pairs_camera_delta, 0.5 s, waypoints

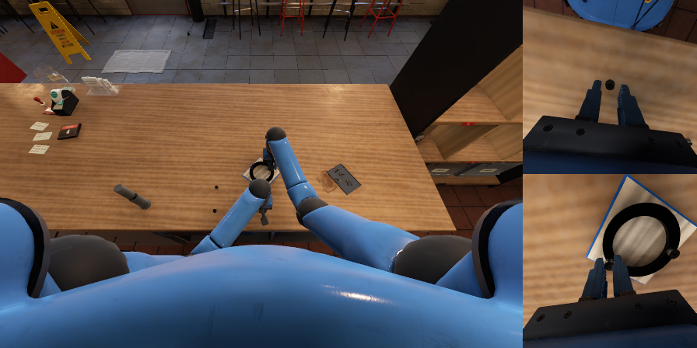R 55 -37 916, 0 48 88, -100 0 0, 15. L -4 157 835, 0 47 88, -100 0 0, 28. Base. Head 0 62. Camera 846, 0 -47 -88

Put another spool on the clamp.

R: position x=-1 y=+3 z=+11 rotation rx=+0.4 ry=-0.1 rz=+0.0 grip=-5 | L: position x=+0 y=+0 z=+0 rotation rx=+0.0 ry=+0.1 rz=+0.0 | base forward=+0 left=+0 turn_left=+0.0 | head pan=+0.1 tilt=+0.1
